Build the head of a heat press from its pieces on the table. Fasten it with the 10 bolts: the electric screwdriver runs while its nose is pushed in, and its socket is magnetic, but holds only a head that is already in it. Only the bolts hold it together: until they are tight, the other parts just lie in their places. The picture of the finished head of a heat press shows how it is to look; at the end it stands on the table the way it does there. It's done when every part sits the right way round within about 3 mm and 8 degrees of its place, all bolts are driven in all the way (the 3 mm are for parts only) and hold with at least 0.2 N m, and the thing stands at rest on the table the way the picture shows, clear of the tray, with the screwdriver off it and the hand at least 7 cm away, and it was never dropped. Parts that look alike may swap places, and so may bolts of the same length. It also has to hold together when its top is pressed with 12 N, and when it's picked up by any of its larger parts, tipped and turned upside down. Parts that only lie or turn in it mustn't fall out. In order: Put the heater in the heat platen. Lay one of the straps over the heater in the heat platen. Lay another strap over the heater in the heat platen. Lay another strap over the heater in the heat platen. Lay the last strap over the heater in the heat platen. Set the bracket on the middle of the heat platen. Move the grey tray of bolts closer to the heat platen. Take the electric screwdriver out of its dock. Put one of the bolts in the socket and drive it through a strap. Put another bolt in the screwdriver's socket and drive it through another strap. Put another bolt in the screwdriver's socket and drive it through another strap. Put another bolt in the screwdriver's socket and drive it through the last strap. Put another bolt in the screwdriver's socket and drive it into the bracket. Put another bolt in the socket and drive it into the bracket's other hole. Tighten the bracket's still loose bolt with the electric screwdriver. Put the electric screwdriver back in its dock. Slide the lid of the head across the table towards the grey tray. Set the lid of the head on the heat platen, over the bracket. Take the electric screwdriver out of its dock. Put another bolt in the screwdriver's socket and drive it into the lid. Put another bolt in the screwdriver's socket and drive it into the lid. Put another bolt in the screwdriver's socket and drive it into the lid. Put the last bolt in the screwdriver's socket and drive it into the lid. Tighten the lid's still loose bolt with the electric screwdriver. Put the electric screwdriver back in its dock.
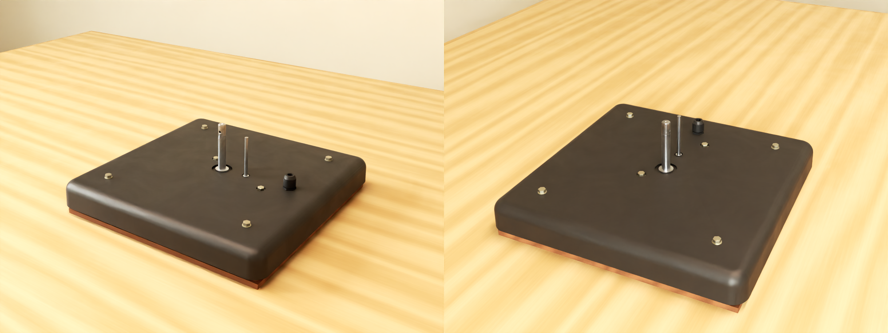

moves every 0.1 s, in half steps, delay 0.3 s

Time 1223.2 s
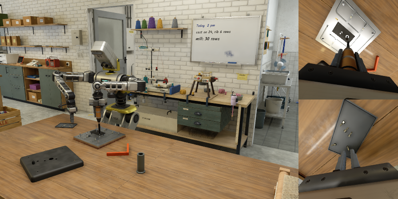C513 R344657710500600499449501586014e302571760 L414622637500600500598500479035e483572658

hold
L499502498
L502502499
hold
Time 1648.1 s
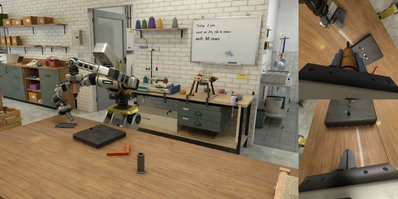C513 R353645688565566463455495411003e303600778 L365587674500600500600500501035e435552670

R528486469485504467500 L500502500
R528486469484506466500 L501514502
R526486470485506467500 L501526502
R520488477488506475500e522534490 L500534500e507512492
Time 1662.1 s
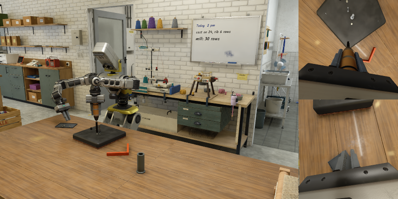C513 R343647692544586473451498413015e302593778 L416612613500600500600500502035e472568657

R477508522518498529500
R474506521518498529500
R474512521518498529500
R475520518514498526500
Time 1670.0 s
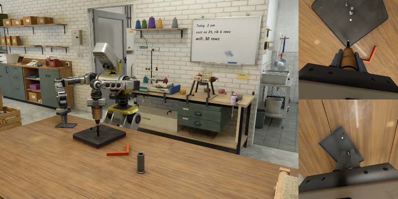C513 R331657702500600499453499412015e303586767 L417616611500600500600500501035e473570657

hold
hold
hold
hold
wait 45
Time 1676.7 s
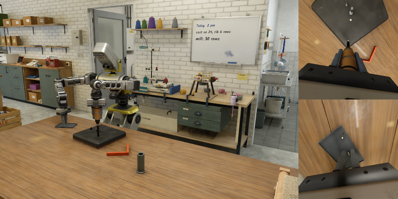C513 R331657702500600499453499412015e303586767 L417616611500600500600500501035e473570657

hold
hold
hold
hold
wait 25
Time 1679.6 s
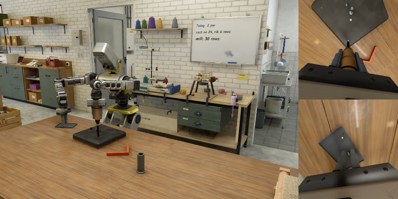C513 R331657702500600499453499412015e303586767 L417616611500600500600500501035e473570657

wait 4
R500500500501500502503
R500510500 L499502503
R501524502500504500496 L499508503
R502528504 L498510501
R503522503 L500508500
R503512501 L500506500
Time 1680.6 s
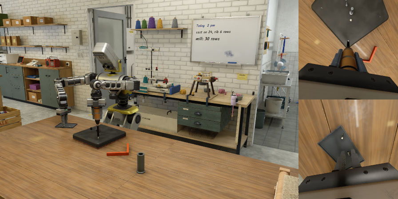C513 R331658702500600500453499412018e304586766 L417617611500600500600500501035e473570657

R500504500500502500487 L501504502
L501502502
L500502500
L499502498
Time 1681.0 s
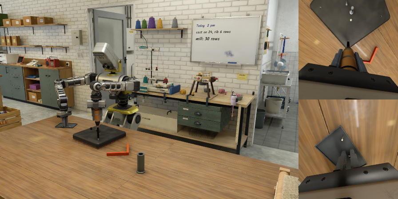C513 R332662702500600500451500413008e304588766 L417619611500600500600500501035e473571657

hold
hold
hold
hold
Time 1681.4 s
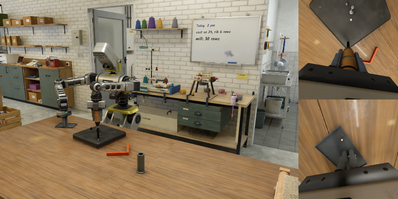C513 R332662702500600500451500413008e304588766 L417620611500600500600500501035e473572657

L503498501
L501498502
L499498503
L497498503
hold
L498496501
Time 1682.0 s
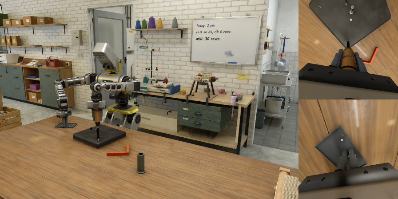C513 R332662702500600500451500413008e304588766 L417620611500600500600500502035e473572657

L497496499
hold
L499498498501500502500
L502500499
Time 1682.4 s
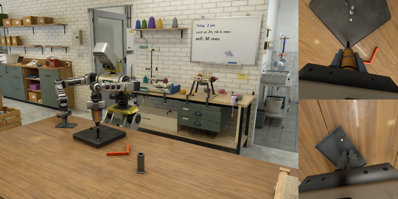C513 R332662702500600500451500413008e304588766 L417620611500600500600500502035e473572657

L501502502
hold
L501498502
L501498502
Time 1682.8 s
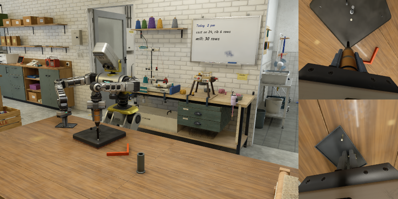C513 R332662702500600500451500413008e304588766 L417620611499600500600501501035e473572657

hold
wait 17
R500494500
R501484502 L500500500
R503482503 L500502500
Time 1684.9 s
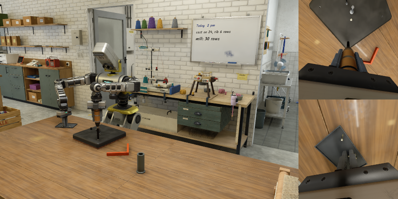C513 R332662702500600500451500413008e304588766 L417621611499600500600501501035e473572657

R509494505 L498504501
R509508505
R506516504 L497500499
R501516502500500500515 L499500498
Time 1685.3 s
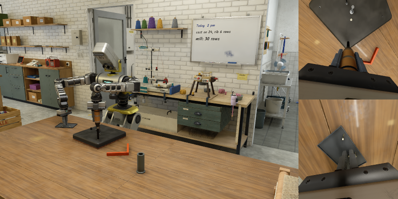C513 R332660702500600499451500413008e304587767 L417621611499600500600501501035e473572657

R500508500500500500507 L502500499
L504500500
L504500503
R500496500 L502500504
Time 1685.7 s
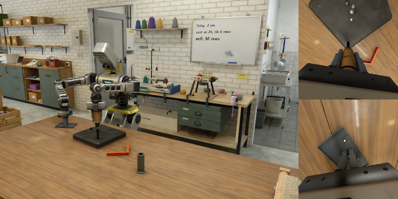C513 R333662703500600500451500413008e304589766 L417621611500600500600500501035e473572657

R500486500 L498500505
R495478503 L495500504
R487476506 L494500501
R483480510 L495500498
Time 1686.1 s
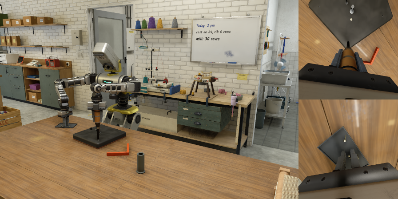C513 R333662703500600500451500413015e304589766 L417622611499600499600501502035e474573657

R481490511 L497500497
R485498509 L500500496
L503500497
L504500500
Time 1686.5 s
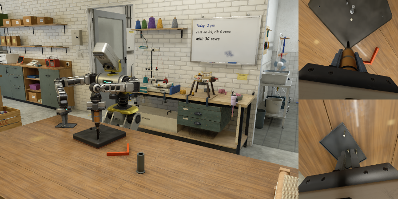C513 R331657704500600499451499413015e303587769 L417622611500600500600500502035e472573656

L504500505
L501500506
L499500507
L494500505
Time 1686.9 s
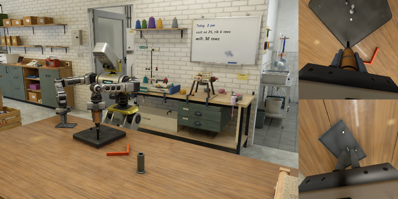C513 R329657705500600500451500413015e302586771 L417622611499600500600501501035e473573657

L492500502
L493500499
L499500498
L502500499
